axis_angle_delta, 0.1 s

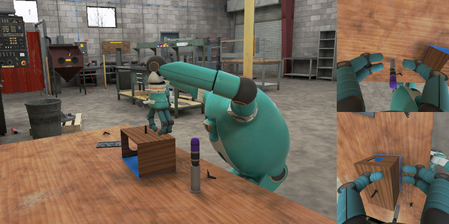R 403 -178 991, 30 7 -95, -93 -19 -31, 38, tips 0 -28 130, 12 27 131, -12 27 131. L 490 420 1031, 0 -1 -100, 34 -94 1, 37, tips 0 28 130, 12 -27 131, -12 -27 131. Base. Camera 658 1444 1319, -19 -96 -20, -98 20 -3

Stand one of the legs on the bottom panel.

right position: 0.5 -4.6 -0.9; rotation: -0.34 0.10 0.94 7.7; gripper: 3.5; thumb: 0.0 0.2 -0.1; index: 0.0 -0.1 0.0; middle: 0.0 -0.1 0.0
left position: 0.0 0.0 0.0; gripper: 3.7; thumb: 0.0 0.0 0.0; index: 0.0 0.0 0.0; middle: 0.0 0.0 0.0
